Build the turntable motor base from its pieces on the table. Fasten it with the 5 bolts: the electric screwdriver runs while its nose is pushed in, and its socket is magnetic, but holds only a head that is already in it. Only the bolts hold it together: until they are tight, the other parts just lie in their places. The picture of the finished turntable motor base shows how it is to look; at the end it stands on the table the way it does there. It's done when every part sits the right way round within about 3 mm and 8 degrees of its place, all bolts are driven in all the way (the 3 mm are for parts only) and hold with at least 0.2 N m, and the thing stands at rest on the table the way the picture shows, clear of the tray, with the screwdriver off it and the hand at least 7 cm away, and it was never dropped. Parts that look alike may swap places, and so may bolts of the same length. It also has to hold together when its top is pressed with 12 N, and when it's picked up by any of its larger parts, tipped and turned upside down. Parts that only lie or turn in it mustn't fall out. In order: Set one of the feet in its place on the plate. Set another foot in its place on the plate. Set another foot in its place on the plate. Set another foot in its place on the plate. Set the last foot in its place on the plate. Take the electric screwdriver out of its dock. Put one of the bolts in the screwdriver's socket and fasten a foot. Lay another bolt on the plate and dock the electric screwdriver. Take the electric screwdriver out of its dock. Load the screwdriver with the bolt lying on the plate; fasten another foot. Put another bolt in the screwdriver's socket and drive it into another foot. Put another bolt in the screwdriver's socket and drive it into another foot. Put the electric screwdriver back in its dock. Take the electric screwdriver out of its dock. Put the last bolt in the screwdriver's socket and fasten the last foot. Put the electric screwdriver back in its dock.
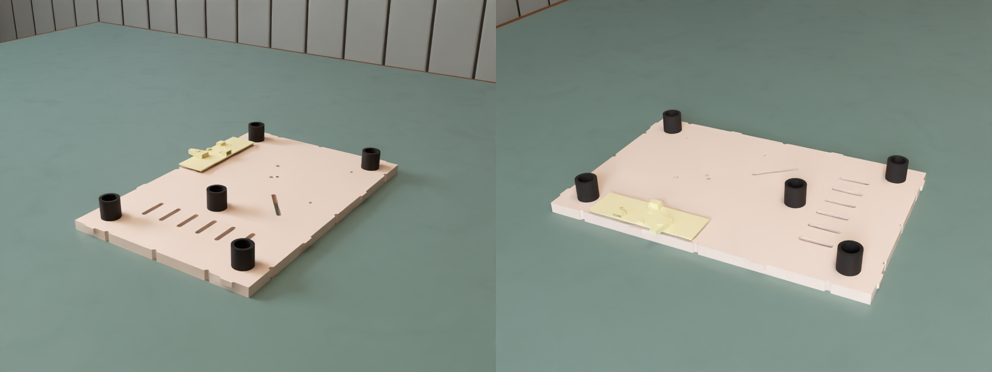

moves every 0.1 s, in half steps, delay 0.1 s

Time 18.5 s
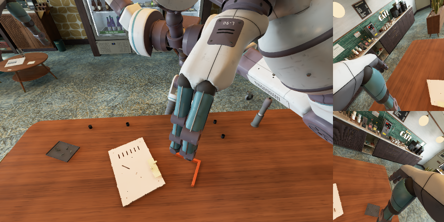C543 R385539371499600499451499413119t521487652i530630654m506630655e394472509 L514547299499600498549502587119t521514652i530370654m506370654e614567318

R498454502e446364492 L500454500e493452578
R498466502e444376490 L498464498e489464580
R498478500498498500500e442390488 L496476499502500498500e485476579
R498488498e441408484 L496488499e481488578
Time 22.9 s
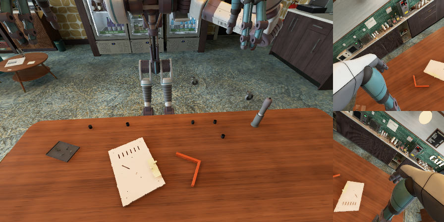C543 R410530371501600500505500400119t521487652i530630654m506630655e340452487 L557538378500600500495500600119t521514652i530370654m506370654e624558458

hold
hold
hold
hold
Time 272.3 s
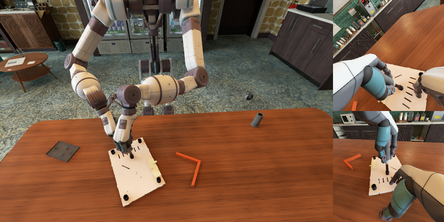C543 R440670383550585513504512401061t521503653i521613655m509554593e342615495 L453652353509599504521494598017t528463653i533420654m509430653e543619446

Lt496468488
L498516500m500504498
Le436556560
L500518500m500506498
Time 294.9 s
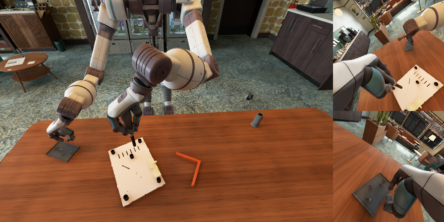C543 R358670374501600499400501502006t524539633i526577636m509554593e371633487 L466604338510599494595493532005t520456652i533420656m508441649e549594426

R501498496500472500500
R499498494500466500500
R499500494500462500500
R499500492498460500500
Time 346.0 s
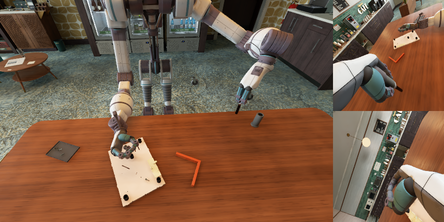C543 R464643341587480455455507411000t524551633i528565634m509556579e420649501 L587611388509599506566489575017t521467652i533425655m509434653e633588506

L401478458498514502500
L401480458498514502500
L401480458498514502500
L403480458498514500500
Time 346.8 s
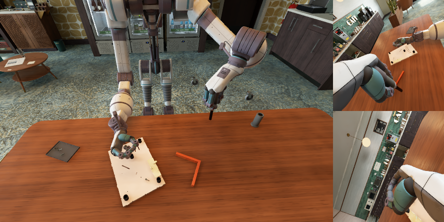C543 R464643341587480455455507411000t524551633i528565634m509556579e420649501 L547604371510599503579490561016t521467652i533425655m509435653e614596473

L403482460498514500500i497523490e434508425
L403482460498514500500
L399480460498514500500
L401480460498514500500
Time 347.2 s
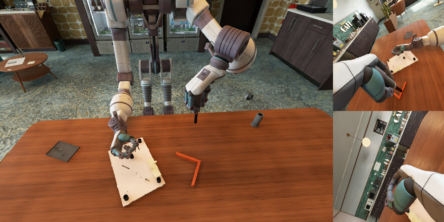C543 R464643341587480455455507411000t524551633i528565634m509556579e420649501 L525600362510600502585491552016t519467652i535426654m508435654e597597453

L401480460498514500500i495521491
L403478460500514500500
L401478460500512500500t504472491
L401478460498512500500i495522491
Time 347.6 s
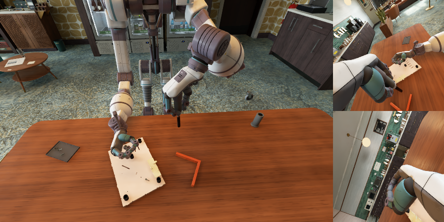C543 R464643341587480455455507411000t524551633i528565634m509556579e420649501 L507596355510599501589490544016t519467652i534426654m508435654e587595443

L401478460498514502500m500510495
L403478458498514502500t504471491
L403482458498514500500i497523490
L405498461498510500500
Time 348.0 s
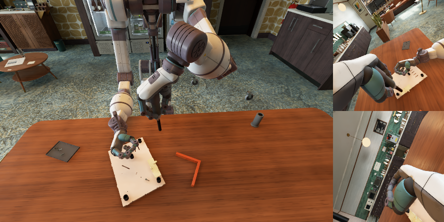C543 R464643341587480455455507411000t524551633i528565634m509556579e420649501 L485592346510600500593491534016t520467652i534425655m509435654e567588428

L410516465498508500500
L427532472t504471491
L446536480
L468532487
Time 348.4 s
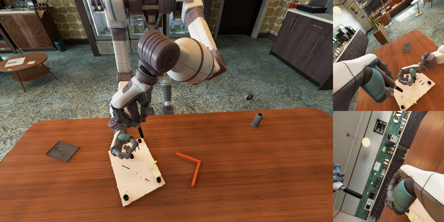C543 R463644341587480455455507411000t524551633i528565634m509556579e420649501 L470596340510599499595491531016t520467652i536426654m509435654e556587424

L480522491
L493508495
Lt505471491
hold
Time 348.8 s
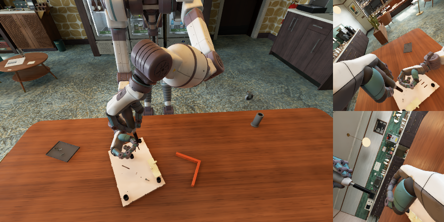C543 R464643341587480455455507411000t524551633i528565634m509556579e420649501 L466600338510600499595491531016t520467652i536426654m509435654e552588423

hold
hold
hold
Lt505471491i494523490
hold
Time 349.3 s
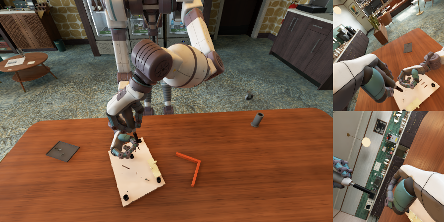C543 R464643341587480455455507411000t524551633i528565634m509556579e420649501 L467601338509600498595492531016t520467652i536426654m509435654e552588423

Lm499509495
hold
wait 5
Lt505471491
Lm499508496
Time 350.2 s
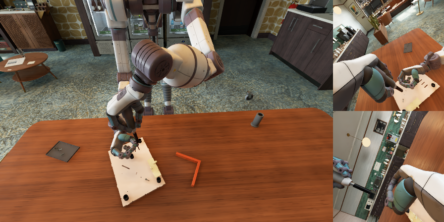C543 R464643341587480455455507411000t524551633i528565634m509556579e420649501 L467601338509600498595492531016t521467652i534425655m509435653e552588423

Li496524489
hold
hold
hold
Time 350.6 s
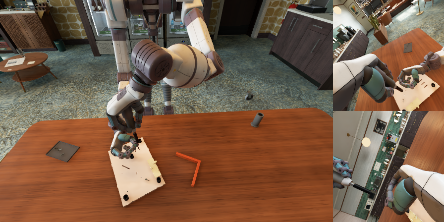C543 R464643341587480455455507411000t524551633i528565634m509556579e420649501 L467601338509600498595492531016t520467652i535426654m508435653e552588423

hold
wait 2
Li494524489
hold
hold
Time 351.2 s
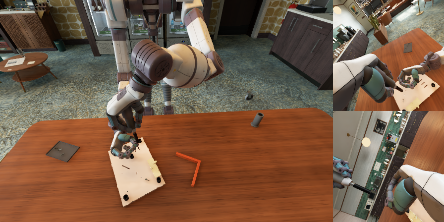C543 R464643341587480455455507411000t524551633i528565634m509556579e420649501 L467601338509600498595492531016t520467652i533425654m508435653e552588423

hold
Lm500507497
hold
hold
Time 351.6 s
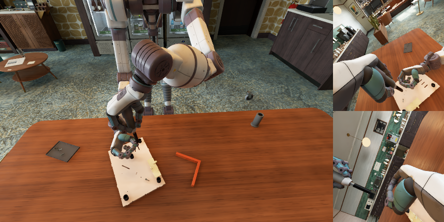C543 R464643341587480455455507411000t524551633i528565634m509556579e420649501 L467601338509600498595492531016t522467652i532425654m508436654e552588423

hold
Lm500506497
L500492500
L500476500
L511464504t503471491
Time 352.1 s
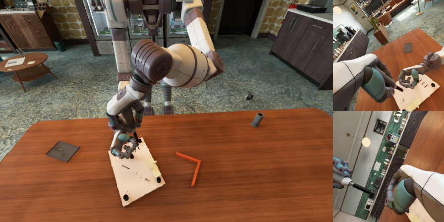C543 R464644341587480455455507411000t524551633i528565634m509556579e420649501 L467600338510600498595491531016t522467652i532425654m509436654e552588423

L537464517500496500500
L569480530500494500500
L593498539500492500500t502471491
L601506540500492502500
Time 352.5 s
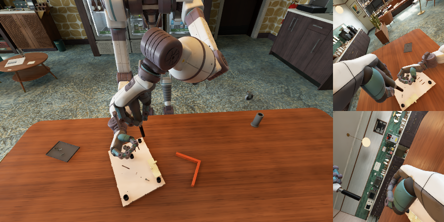C543 R463644341587480455455507411000t524551633i528565634m509556579e420649501 L475595342510600498594492534016t522467652i532425654m509436654e558587425

L601512542500492502500
L599512542500492502500
L597510542502492500500
L597510542502490500500
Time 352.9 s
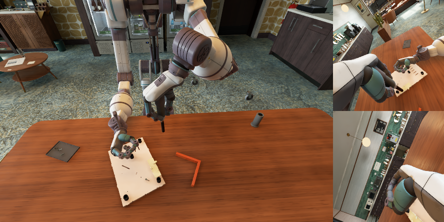C543 R463644341587480455455507411000t524551633i528565634m509556579e420649501 L498597351508600498591493540016t522467652i532425654m509436654e579594438

L599510542502490500500t502471490
L601512542500492502500
L601510542500492502500
L599512542500492500500t501471491
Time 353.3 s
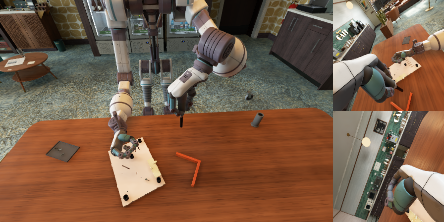C543 R464644341587480455455507411000t524551633i528565634m509556579e420649501 L516599358508600498589494545016t522467652i532425654m509436654e590597447

L599512542502492500500
L597512542502492500500
L599512542502490500500m499506497e559502574
L599512540500490500500
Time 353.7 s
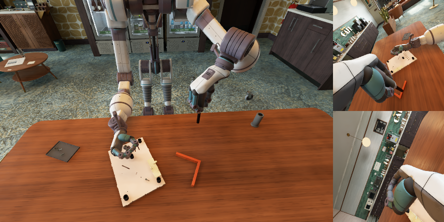C543 R464643341587480455455507411000t524551633i528565634m509556579e420649501 L539602368507600498586495551016t521467652i532425654m509435654e608598465

L599512540500492502500
L599510542500492502500
L599510542500492500500
L599510542500492500500
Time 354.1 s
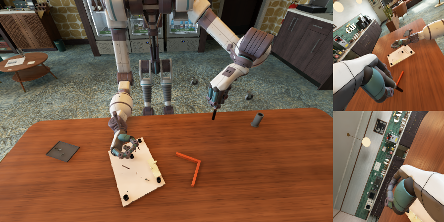C543 R464643341587480455455507411000t524551633i528565634m509556579e420649501 L556605375506600498583496556016t520467652i532425654m508435654e617597478

L599510542502492500500
L599510542500490500500
L599510542500490500500e538478579
L599512542500492500500
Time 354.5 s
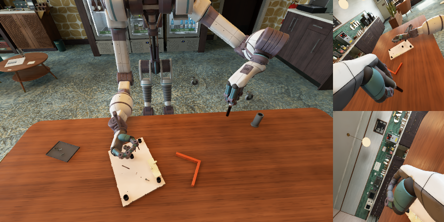C543 R464643341587480455455507411000t524551633i528565634m509556579e420649501 L579607384506600498579497561016t520467652i532425654m508435654e629591498

L599512542502492500500
L599512542500492500500
L599510542500492500500
L599510540500490500500
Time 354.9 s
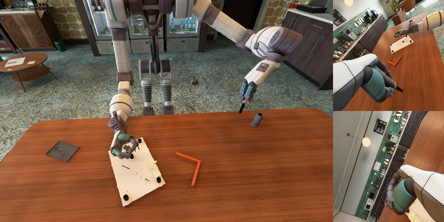C543 R464643341587480455455507411000t524551633i528565634m509556579e420649501 L599610392505600498575498566016t520467652i532425654m508435654e635586514

L599508540500490500500
L599510542500492500500e506494554
L599512542500492500500
L597512542502492500500
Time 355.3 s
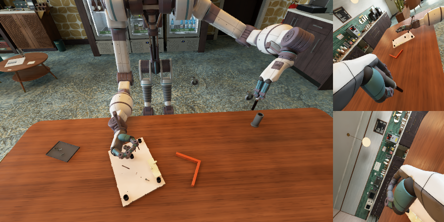C543 R464644341587480455455507411000t524551633i528565634m509556579e420649501 L620613400504600497571499570016t520467652i532425654m508435654e637584525

L595508541502490500500
L586512536502492500500
L565524529500494500500
L543530518
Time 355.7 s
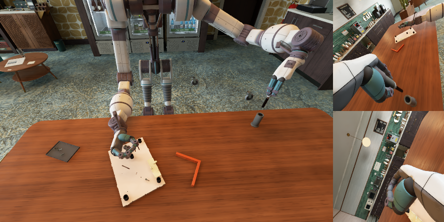C543 R464643341587480455455507411000t524551633i528565634m509556579e420649501 L636615407504600498568499574016t520467652i532426654m508435654e636584531

L519530507
L504520501502498498500
hold
L498500500
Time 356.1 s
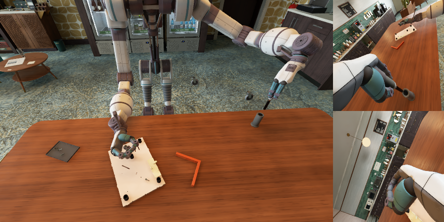C543 R464644341587480455455507411000t524551633i528565634m509556579e420649501 L639621408504600498566499575016t520467652i532426654m508435654e635587533

hold
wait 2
Lm500505498
hold
hold
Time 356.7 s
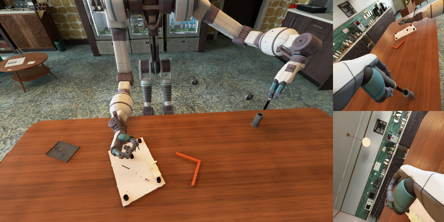C543 R464643341587480455455507411000t524551633i528565634m509556579e420649501 L640621408505600498566498575016t519467652i532426654m508435654e635587533

Lm500506497
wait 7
L498508500
L498522502
L499540504500502502500t504471491
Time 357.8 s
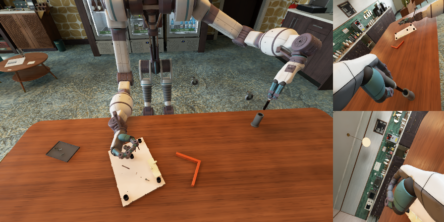C543 R464643341587480455455507411000t524551633i528565634m509556579e420649501 L639622408505600498566498575016t519467652i532426654m508435654e635587533

L501550504
L500558502
L500558500
L498556500
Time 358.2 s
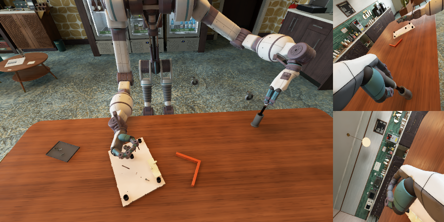C543 R464643341587480455455507411000t524551633i528565634m509556579e420649501 L639634409504600498567499574016t520467652i532426654m508435654e632592534

L498556500
L500554500
L500552500
L500542500
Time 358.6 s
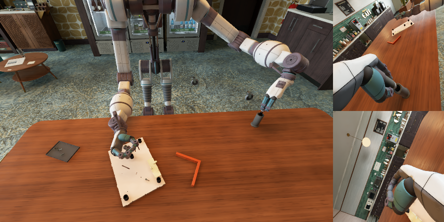C543 R464643341587480455455507411000t524551633i528565634m509556579e420649501 L639646409504600498567499574016t520467652i532426654m508435654e629597534

L498530500
L498514500
hold
L500498500
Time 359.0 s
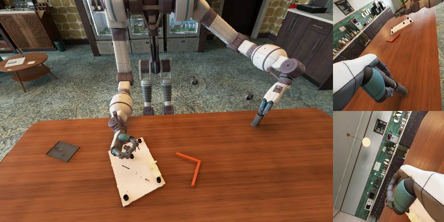C543 R464643341587480455455507411000t524551633i528565634m509556579e420649501 L639650409504600498567499574016t520467652i532426654m508435654e628598534

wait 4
L502500500
L502504502
L502506502
L500506500
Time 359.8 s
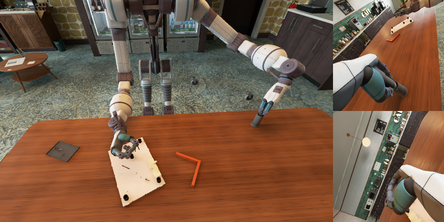C543 R464643341587480455455507411000t524551633i528565634m509556579e420649501 L640651409504600498567499574016t520467652i532426654m508435654e628598534

L500506500
L500508500
L502506502
L502506502
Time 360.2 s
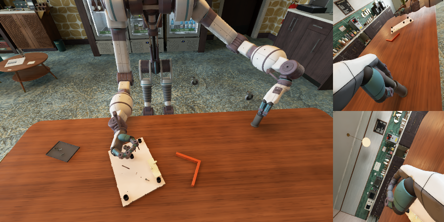C543 R463644341587480455455507411000t524551633i528565634m509556579e420649501 L639652408504600498567499574016t520467652i532425654m508435654e628599533

hold
L500506502
hold
L502498502
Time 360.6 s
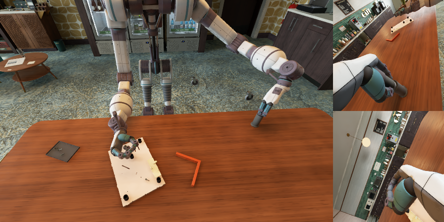C543 R463644341587480455455507411000t524551633i528565634m509556579e420649501 L639653408503600498567499574016t520467652i532425654m508435654e627599533

hold
hold
hold
hold
